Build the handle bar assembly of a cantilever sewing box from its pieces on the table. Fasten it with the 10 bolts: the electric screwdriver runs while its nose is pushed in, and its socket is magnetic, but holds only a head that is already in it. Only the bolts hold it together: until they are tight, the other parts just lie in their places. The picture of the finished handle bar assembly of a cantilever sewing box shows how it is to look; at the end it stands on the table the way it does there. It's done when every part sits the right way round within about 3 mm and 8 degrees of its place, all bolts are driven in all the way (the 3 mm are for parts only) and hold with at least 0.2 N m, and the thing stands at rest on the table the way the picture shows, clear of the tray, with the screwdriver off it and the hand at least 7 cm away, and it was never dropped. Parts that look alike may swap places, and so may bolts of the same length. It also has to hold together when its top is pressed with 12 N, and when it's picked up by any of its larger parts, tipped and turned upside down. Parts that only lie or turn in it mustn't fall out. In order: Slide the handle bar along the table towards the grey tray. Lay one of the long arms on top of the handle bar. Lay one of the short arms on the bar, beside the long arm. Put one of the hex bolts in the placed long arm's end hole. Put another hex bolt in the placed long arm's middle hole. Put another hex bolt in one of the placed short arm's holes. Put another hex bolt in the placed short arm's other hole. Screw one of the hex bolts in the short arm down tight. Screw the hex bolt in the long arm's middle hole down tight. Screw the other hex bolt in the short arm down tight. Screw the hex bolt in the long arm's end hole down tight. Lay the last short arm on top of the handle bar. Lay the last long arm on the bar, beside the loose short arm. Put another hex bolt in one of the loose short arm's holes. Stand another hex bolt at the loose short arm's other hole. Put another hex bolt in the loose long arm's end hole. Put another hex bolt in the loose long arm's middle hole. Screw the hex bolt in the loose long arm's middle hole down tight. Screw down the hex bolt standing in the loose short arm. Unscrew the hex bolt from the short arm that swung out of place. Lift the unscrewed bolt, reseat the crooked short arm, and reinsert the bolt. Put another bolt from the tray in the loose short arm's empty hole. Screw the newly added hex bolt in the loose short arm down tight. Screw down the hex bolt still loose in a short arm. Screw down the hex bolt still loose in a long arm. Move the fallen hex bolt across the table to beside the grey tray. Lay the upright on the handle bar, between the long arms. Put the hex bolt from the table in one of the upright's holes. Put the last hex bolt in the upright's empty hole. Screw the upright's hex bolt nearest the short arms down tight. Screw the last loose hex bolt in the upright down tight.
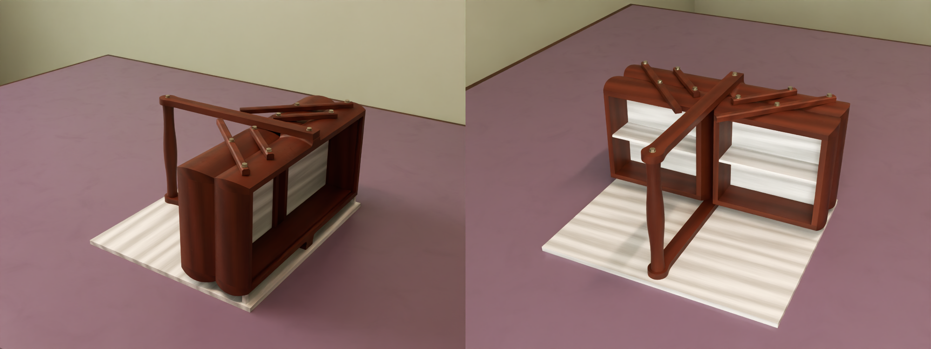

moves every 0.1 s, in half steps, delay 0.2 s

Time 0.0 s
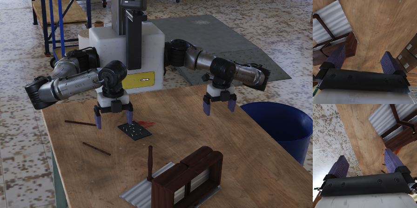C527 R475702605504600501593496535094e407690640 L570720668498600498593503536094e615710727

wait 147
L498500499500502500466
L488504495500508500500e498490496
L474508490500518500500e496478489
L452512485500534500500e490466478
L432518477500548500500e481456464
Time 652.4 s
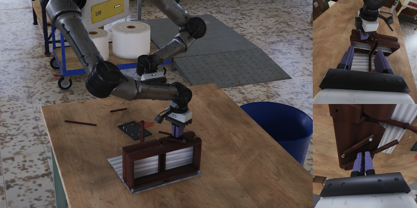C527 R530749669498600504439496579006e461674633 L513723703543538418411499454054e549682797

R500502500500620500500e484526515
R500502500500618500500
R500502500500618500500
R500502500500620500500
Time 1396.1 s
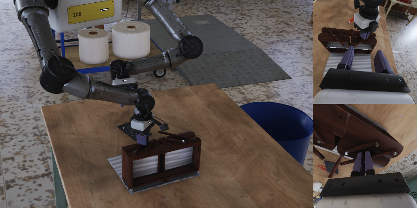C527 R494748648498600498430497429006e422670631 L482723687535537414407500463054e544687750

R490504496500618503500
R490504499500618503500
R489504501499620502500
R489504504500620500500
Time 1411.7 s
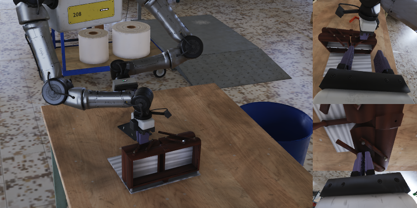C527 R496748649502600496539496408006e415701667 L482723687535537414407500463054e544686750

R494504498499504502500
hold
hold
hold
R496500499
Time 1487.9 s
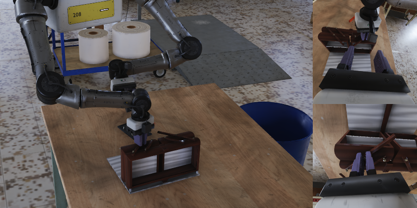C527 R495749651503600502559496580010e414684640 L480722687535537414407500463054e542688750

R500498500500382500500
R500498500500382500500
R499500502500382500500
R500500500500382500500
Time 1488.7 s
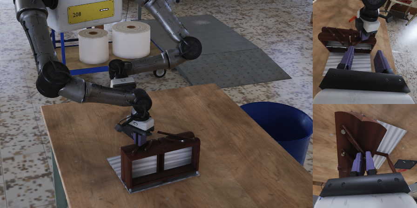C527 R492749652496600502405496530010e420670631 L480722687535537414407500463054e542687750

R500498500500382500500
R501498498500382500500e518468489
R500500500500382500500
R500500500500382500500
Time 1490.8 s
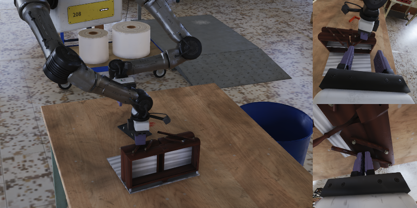C527 R493749648499600496511496401006e428658627 L480722687535537414407500463054e542687750

R502504501500620497500
R502504501500620500500e486524507
R503504503500620500500
R503504503500620500500
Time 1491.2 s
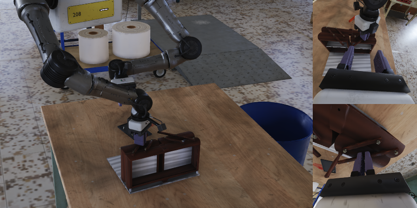C527 R492749649497600497441496420006e425663628 L480723687535537414407500463054e542687750

R503504503501620498500
R503504503501622498500e485528511
R503504503500622497500
R503504503500620497500
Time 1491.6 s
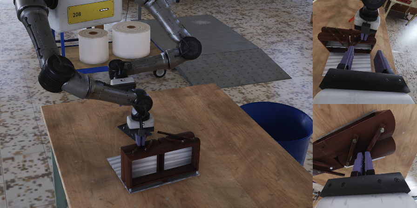C527 R492749651495600500400495496006e421669630 L480723687535537414407500463054e542687750

R503504503501620498500
R503502503501620498500
R503502503501620498500e487528518
R503502503501620498500
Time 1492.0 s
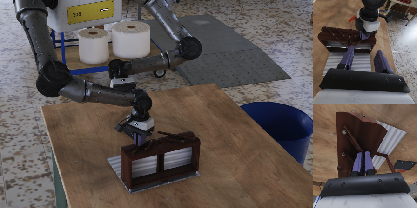C527 R493749652498600503443496582006e418675634 L480723687535537414407500463054e542687750

R503502503501622498500
R503502503500622500500
R503502503501620498500
R503502503501620498500e490530526
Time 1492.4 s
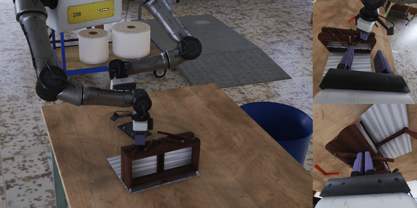C527 R495749651501600504518496598006e415682638 L480723687535537414407500463054e542687750

R504502501501620498500
R503502500500620500500
R503502500498620499500
R503502500498620499500e491532537
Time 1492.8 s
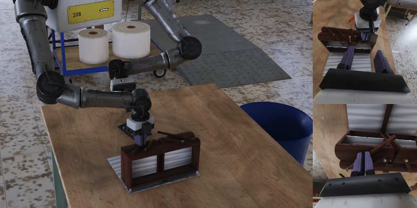C527 R495749650503600501593496538006e413689645 L480723687535537414407500463054e542687750

R502502501500620497500
R502502501500620497500
R502502501500620500500e499528547
R502502501500620500500
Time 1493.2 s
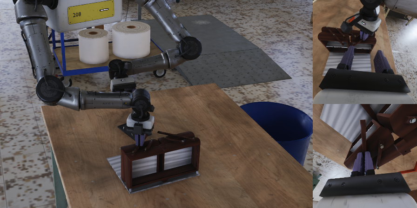C527 R494749648504600498587496451006e412696654 L480722687535537414407500463054e542688750

R503502500500618500515
R502500501500550500504e501510520
R502500501500454497500
R500500500500396497500
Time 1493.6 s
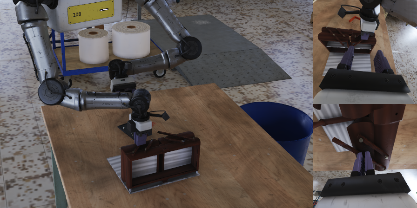C527 R493749648500600496534496406006e413700662 L480723687535537414407500463054e542687750

R498500499500382500500e497470449
R498500499502382501500
R500500497502382501500
R500502500500380500500e504468456
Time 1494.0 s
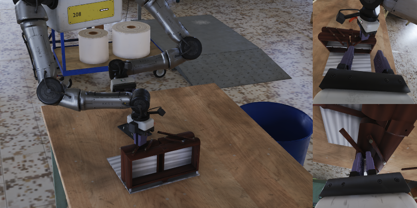C527 R495749649504600497588496453010e412694652 L480722687535537414407500463054e542687750

R500500500500380500500
R500500497500380500500
R498500499502382501500
R499500502502382501500
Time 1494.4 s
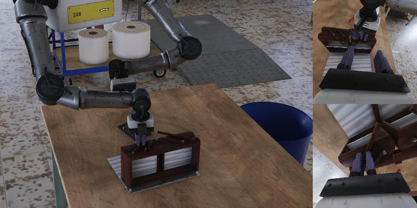C527 R496749650504600501591496540010e413687643 L480723687535537414407500463054e542687750

R500500500500382500500e512464468
R500500500500382500500
R500500500500382500500
R500500500502380501500
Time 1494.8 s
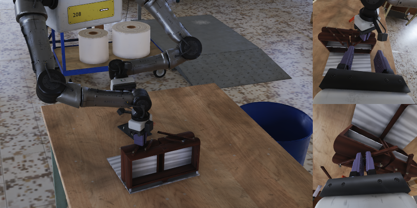C527 R495749652501600503515496599010e416680637 L480722687535537414407500463054e542687750

R500500500502380501500
R500500500500382500500e516466479
R500500500500380500500
R500500500500380500500
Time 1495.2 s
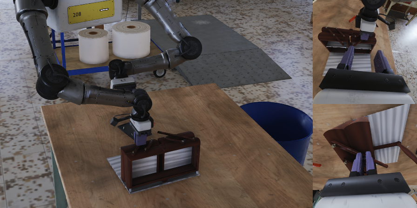C527 R493749652498600504441496581010e419674633 L480723687535537414407500463054e542687750

R500500500500382500500
R500498500500382500500
R501498498500380500500
R503500500502380501500e519470490
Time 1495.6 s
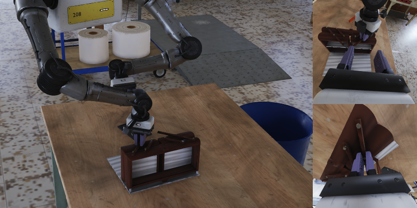C527 R492749651496600500400496504010e422668630 L480723687535537414407500463054e542687750

R502502501500380500500
R502500501500380500500
R499500502500382500490
R500500500500382500500e517472496
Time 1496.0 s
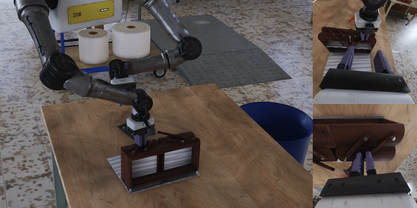C527 R492749649497600497435496424010e425662628 L480722687535537414407500463054e542688750

R500500500500382500500
R503500503502416501500
R502500504500464500500
hold
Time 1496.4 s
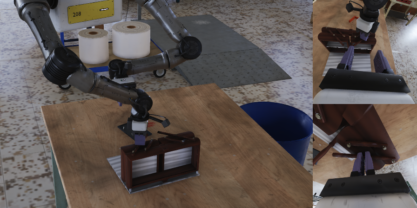C527 R493749648500600496519496402006e429657627 L480723687535537414407500463054e542687750

R503500503501500498500
hold
hold
hold
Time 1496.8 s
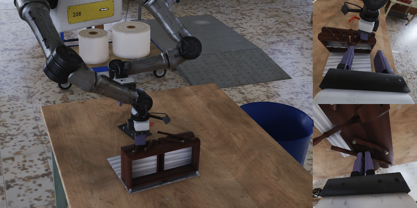C527 R493749648500600496523496403006e429657627 L480723687535537414407500463054e542687750

hold
hold
hold
hold
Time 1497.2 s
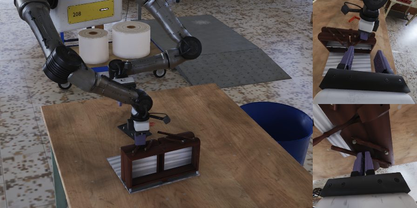C527 R493749648500600496523496403006e429657627 L480723687535537414407500463054e542687750

R503500503500524500500
R503502503500570500500
R503502503501606498500
R502502501501620498500e485522502
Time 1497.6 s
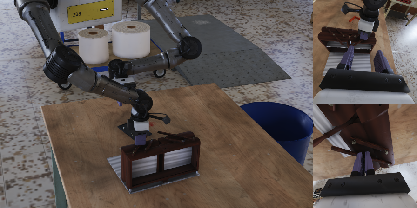C527 R493749648499600495510495401006e428658627 L480723687535537414407500463054e542687750

R502502501501622498500
R500502503500622500500
R500502503500622500500
R500502503500620500500
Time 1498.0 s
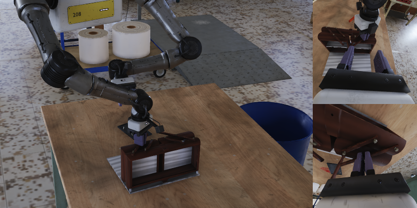C527 R492749649497600498430496429006e424663628 L480723687535537414407500463054e542687750

R502502501500620500500e486526509
R502500501500622500500
R502500501501620498500
R502500501501620498500
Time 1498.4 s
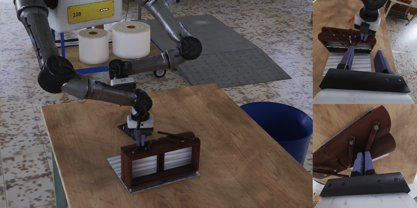C527 R492749651496600501401496510006e421669630 L480723687535537414407500463054e542688750

R502500501501622498500
R502500501500622500500e488526516
R502500501500620500500
R502500501501620498500
